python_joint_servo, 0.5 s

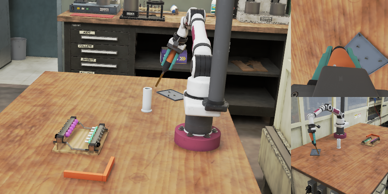R joints 86 58 51 3 68 -7, 121 -597 138, 33 -22 -92, -89 25 -38, 32. Camera 150 1472 652, 3 -95 -31, -100 -5 5
arm.servo_j([1.499, 1.014, 0.886, 0.051, 1.189, -0.121])
arm.gripper.move(0.032)

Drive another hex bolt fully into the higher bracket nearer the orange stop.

arm.servo_j([1.544, 0.941, 1.096, 0.383, 1.104, 0.247])
arm.gripper.move(0.000)
